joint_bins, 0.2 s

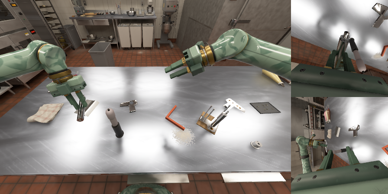R joints 102 53 -85 102 -71 59 10, 527 -107 339, 15 81 -57, 30 -59 -75, 42. L joints 103 60 -92 103 -108 116 23, 436 286 232, -26 -19 -95, 32 -94 10, 24. Torso joints 292. Base. Head 0 46. Camera 165 0 568, 69 0 -72, 0 -100 0

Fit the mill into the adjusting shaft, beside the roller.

122 120 132 129 134 118 139 97 126 123 135 119 136 131 153 3 128 128 128 128 128 128
